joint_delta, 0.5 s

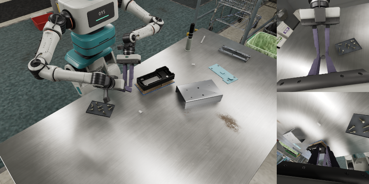R joints 66 54 -68 87 -65 72 -93, 504 -174 904, 0 68 -73, -89 -33 -31, 29. L joints 70 11 -79 101 46 -65 18, 491 -151 917, 43 -53 -73, -89 -39 -25, 22. Torso joints 336. Base. Camera 1119 -791 1745, -46 54 -70, 75 66 1

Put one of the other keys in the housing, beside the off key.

R569428465455388571421502 L504513513519522465524494 B500500500
